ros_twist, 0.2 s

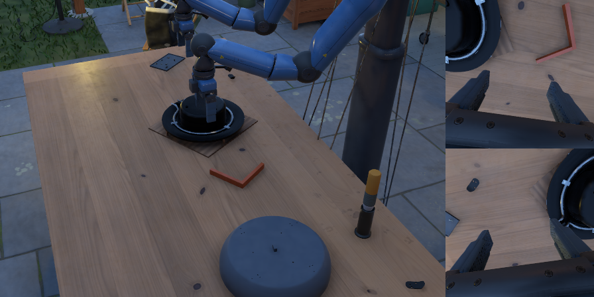R 464 -439 970, 0 0 -100, 0 100 0, 94. L 546 21 970, 0 1 -100, 0 100 1, 94. Base. Camera 1007 1371 1855, -29 -75 -59, -93 36 -1

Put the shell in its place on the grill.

right_twist: {linear: {x: 0.000, y: 0.000, z: 0.000}, angular: {x: 0.00, y: 0.00, z: 0.00}}
right_gripper: {position: 0.094}
left_twist: {linear: {x: 0.023, y: 0.064, z: -0.010}, angular: {x: 0.00, y: 0.00, z: 0.20}}
left_gripper: {position: 0.094}
cmd_vel: {linear: {x: 0.000, y: 0.000}, angular: {z: 0.00}}
